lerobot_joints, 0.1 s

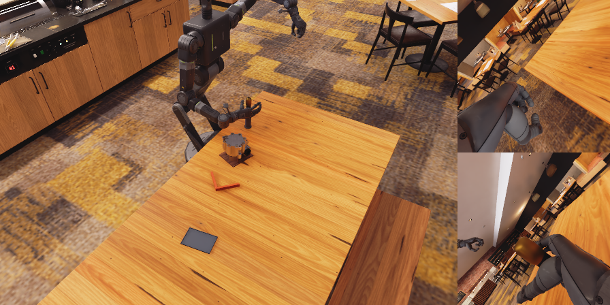R joints -2 13 2 84 114 -67 -12, 386 -115 158, -16 98 7, 98 15 9, 96, tips 15 -12 123, 21 103 125, 4 106 125, -13 107 122, -28 103 103. L joints -8 108 13 108 107 -52 1, 427 397 398, 0 0 -100, -94 34 0, 7, tips 18 -31 106, 18 -63 108, 6 -44 74, -10 -40 66, -21 -39 60. Torso joints 373. Base. Camera 1277 -1679 1383, -42 61 -67, 83 55 -2
{"right_j1.pos": -2.0, "right_j2.pos": 13.4, "right_j3.pos": 2.3, "right_j4.pos": 84.5, "right_j5.pos": 113.7, "right_j6.pos": -67.0, "right_j7.pos": -12.1, "right_grip.pos": 100, "right_thumb_x.pos": 15.0, "right_thumb_y.pos": -12.3, "right_thumb_z.pos": 123.0, "right_index_x.pos": 21.2, "right_index_y.pos": 103.2, "right_index_z.pos": 125.1, "right_middle_x.pos": 4.2, "right_middle_y.pos": 106.2, "right_middle_z.pos": 125.3, "right_ring_x.pos": -12.9, "right_ring_y.pos": 106.9, "right_ring_z.pos": 121.9, "right_little_x.pos": -27.8, "right_little_y.pos": 102.5, "right_little_z.pos": 103.2, "left_j1.pos": -7.9, "left_j2.pos": 107.7, "left_j3.pos": 12.7, "left_j4.pos": 107.7, "left_j5.pos": 107.4, "left_j6.pos": -51.8, "left_j7.pos": 0.8, "left_grip.pos": 7, "left_thumb_x.pos": 17.7, "left_thumb_y.pos": -31.2, "left_thumb_z.pos": 106.2, "left_index_x.pos": 17.8, "left_index_y.pos": -62.8, "left_index_z.pos": 107.6, "left_middle_x.pos": 6.2, "left_middle_y.pos": -43.6, "left_middle_z.pos": 73.9, "left_ring_x.pos": -9.8, "left_ring_y.pos": -40.1, "left_ring_z.pos": 65.8, "left_little_x.pos": -20.9, "left_little_y.pos": -39.1, "left_little_z.pos": 59.5, "t1.pos": 373.3, "forward.pos": 0.0, "left.pos": 0.0, "turn_left.pos": 0.0}

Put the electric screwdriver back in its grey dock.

{"right_j1.pos": 0.0, "right_j2.pos": 17.1, "right_j3.pos": 4.2, "right_j4.pos": 79.3, "right_j5.pos": 117.5, "right_j6.pos": -70.9, "right_j7.pos": -13.6, "right_grip.pos": 100, "right_thumb_x.pos": 14.9, "right_thumb_y.pos": -12.4, "right_thumb_z.pos": 123.2, "right_index_x.pos": 21.3, "right_index_y.pos": 106.1, "right_index_z.pos": 123.9, "right_middle_x.pos": 4.4, "right_middle_y.pos": 106.0, "right_middle_z.pos": 125.0, "right_ring_x.pos": -12.9, "right_ring_y.pos": 107.1, "right_ring_z.pos": 121.8, "right_little_x.pos": -28.2, "right_little_y.pos": 104.7, "right_little_z.pos": 101.9, "left_j1.pos": -7.9, "left_j2.pos": 107.8, "left_j3.pos": 12.7, "left_j4.pos": 107.8, "left_j5.pos": 107.4, "left_j6.pos": -51.7, "left_j7.pos": 1.0, "left_grip.pos": 7, "left_thumb_x.pos": 17.7, "left_thumb_y.pos": -31.0, "left_thumb_z.pos": 105.7, "left_index_x.pos": 18.0, "left_index_y.pos": -61.9, "left_index_z.pos": 107.5, "left_middle_x.pos": 6.0, "left_middle_y.pos": -43.9, "left_middle_z.pos": 74.4, "left_ring_x.pos": -9.8, "left_ring_y.pos": -40.2, "left_ring_z.pos": 65.8, "left_little_x.pos": -20.7, "left_little_y.pos": -39.1, "left_little_z.pos": 59.2, "t1.pos": 373.4, "forward.pos": -0.1, "left.pos": 0.1, "turn_left.pos": 0.0}
